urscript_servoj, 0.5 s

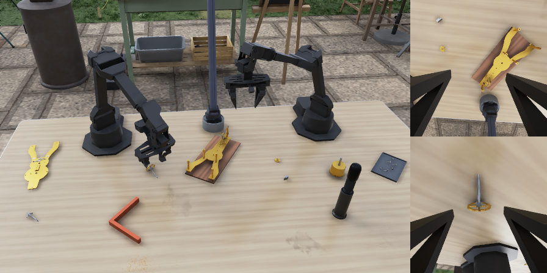R joints 39 12 108 2 80 4, 296 -268 67, -29 -20 -94, 57 -82 0, 60. L joints 61 25 42 0 114 62, 281 72 286, -1 1 -100, 1 -100 -1, 66. Camera 1282 -183 918, -79 9 -60, 11 99 0
servoj([0.6893, 0.2122, 1.8847, 0.0307, 1.3987, 0.0750]) # right
rq_move(21) # right
servoj([1.0641, 0.4424, 0.7299, 0.0004, 1.9850, 1.0765]) # left
rq_move(0) # left

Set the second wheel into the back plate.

servoj([0.6826, 0.2517, 1.9109, 0.0346, 1.3264, 0.0824]) # right
rq_move(112) # right
